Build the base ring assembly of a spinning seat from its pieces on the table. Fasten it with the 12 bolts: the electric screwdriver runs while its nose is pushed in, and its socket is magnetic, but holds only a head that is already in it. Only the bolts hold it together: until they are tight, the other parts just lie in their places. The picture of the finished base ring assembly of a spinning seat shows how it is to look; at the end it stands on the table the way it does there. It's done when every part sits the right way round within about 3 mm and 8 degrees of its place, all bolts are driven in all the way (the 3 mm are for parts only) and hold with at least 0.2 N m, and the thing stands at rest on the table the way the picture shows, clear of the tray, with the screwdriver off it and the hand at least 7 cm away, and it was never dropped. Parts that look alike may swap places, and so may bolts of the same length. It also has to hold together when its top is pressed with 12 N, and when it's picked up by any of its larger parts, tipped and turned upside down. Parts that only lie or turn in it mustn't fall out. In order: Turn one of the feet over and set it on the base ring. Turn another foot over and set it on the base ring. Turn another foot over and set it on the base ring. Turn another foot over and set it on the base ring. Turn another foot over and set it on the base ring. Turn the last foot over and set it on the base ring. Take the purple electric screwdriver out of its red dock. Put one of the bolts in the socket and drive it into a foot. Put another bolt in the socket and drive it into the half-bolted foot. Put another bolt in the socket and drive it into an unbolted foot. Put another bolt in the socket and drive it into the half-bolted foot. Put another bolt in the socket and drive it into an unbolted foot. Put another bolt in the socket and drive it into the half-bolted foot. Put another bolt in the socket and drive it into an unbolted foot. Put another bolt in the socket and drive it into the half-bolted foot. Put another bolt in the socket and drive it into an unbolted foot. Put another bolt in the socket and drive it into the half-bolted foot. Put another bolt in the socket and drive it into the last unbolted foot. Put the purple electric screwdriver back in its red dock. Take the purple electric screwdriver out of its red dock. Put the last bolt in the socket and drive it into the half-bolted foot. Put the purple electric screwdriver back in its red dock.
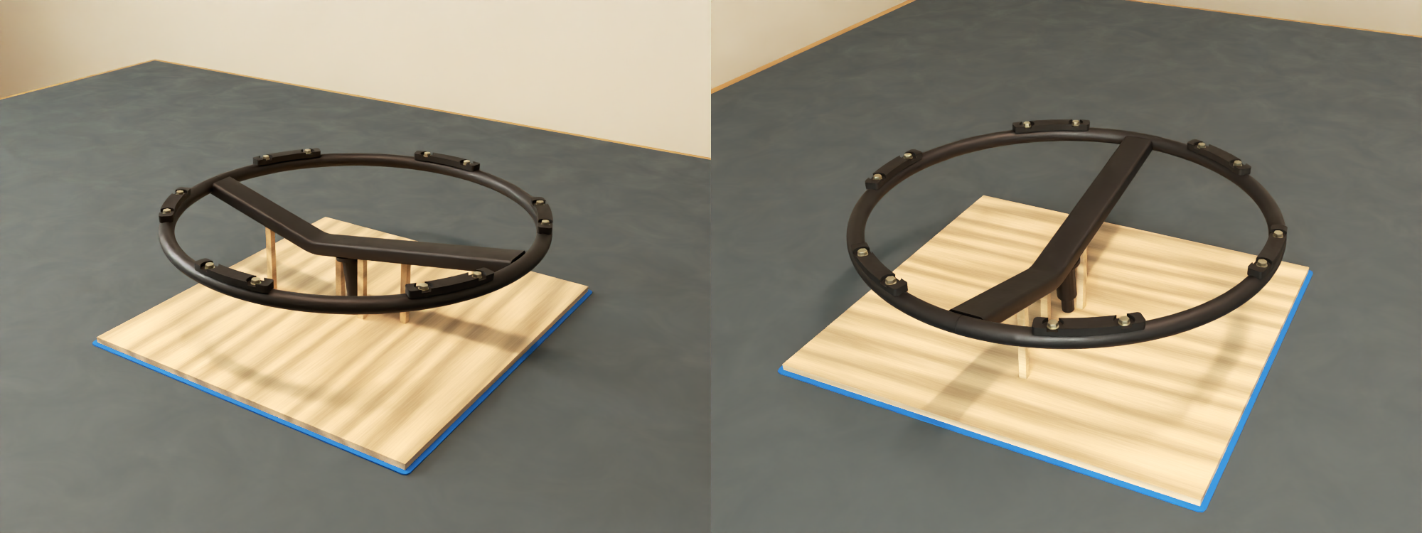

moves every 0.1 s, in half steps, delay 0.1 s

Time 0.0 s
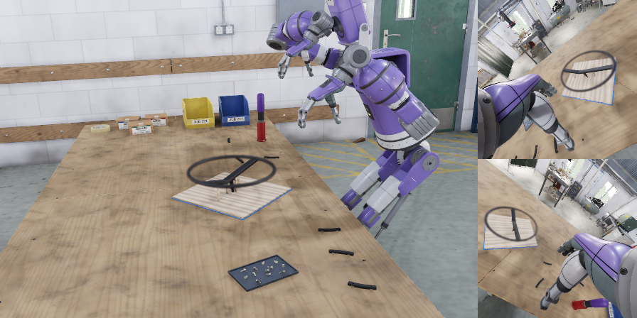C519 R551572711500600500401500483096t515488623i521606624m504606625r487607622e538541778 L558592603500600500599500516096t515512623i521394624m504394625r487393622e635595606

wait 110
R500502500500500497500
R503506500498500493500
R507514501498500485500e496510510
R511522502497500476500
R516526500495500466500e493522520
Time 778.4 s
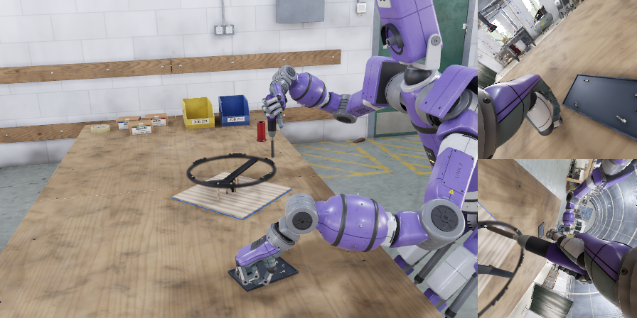C519 R512594634420541456550506414000t566595579i521540586m505531573r489525555e598604693 L504657481499600499599501489000t517460606i519450607m507455563r490457556e602619477

R499514502
R500510500
R500504500
R501500498
R500502500
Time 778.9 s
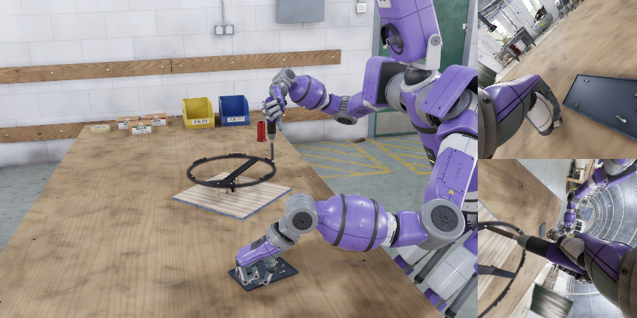C519 R512596634420540456550506414000t566595579i521540586m505531573r489525555e598605692 L504657481499600499599501489000t517460606i519450607m507455563r490457556e602619477

R500502500
hold
hold
hold
hold
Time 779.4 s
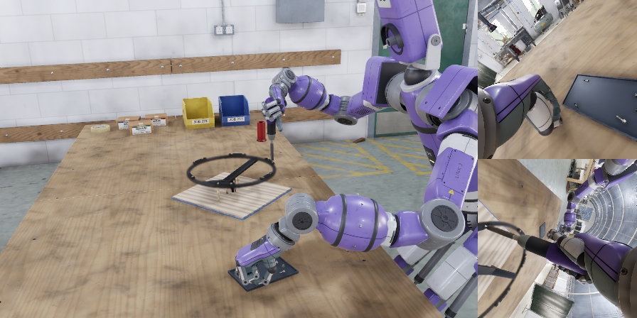C519 R511596634420541456550506414000t566595579i521540586m505531573r489525555e598605692 L504657481499600499599501489000t517460606i519450607m507455563r490457556e602619477

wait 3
R500500500
R500502500
R501504498
hold
R501502498
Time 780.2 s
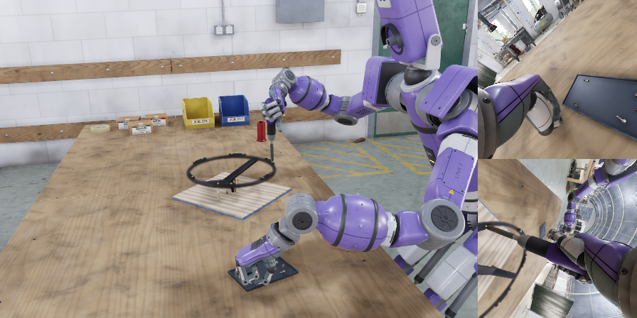C519 R511597634420541456550506414000t566595579i521540586m505531573r489525555e599606692 L504657481499600499599501489000t517460606i519450607m507455563r490457556e602619477

R500502500
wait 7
R500502500
R498504499
R497508497
R494510498
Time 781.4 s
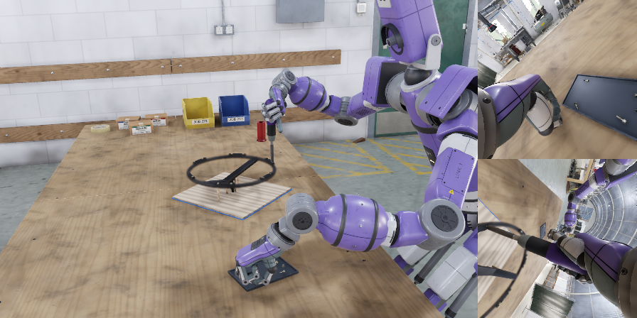C519 R511598633420541456550506414000t566595579i521539586m505531573r489525555e598606692 L504657481499600499599501489000t517460606i519450607m507455563r490457556e602619477

R496510499
R497510500
L500500500
hold
hold
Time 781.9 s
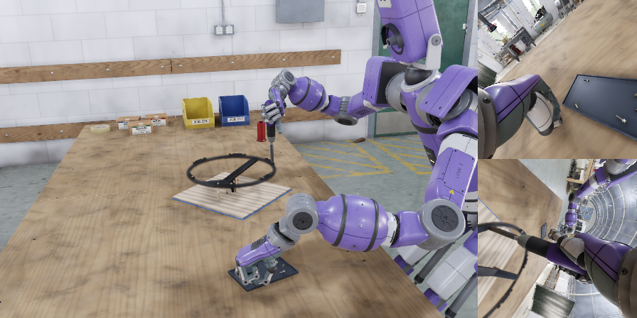C519 R511598633420542457550506414000t566595579i521540586m505531573r489525555e598606692 L504657481499600499599501489000t517460606i519450607m507455563r490457556e602619477

R497508500
hold
R498508499
Re506504500
hold
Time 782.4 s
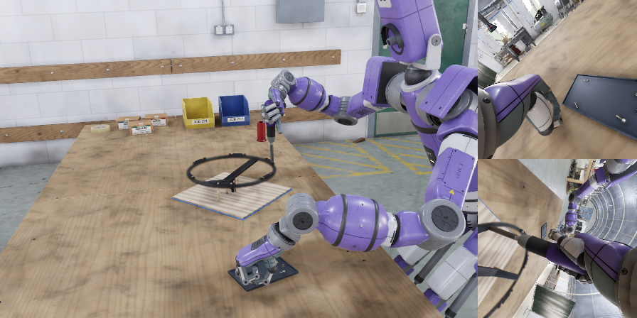C519 R511599633420542457550506414000t566595579i521539586m505531573r489525555e598605692 L504657481499600499599501489000t517460606i519450607m507455563r490457556e602619477

hold
R498508499
hold
hold
hold
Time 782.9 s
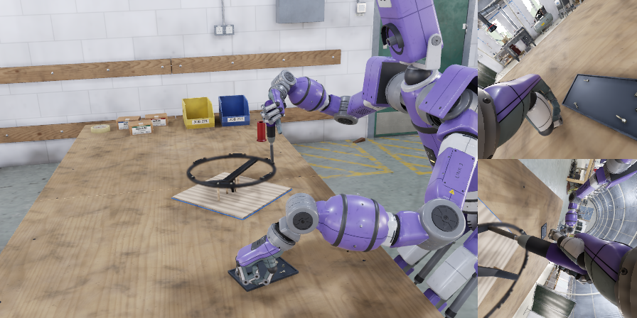C519 R511599633420542457550506414000t566595579i521540586m505531573r489525555e598605692 L504657481499600499599501489000t517460606i519450607m507455563r490457556e602619477

hold
hold
hold
hold
hold
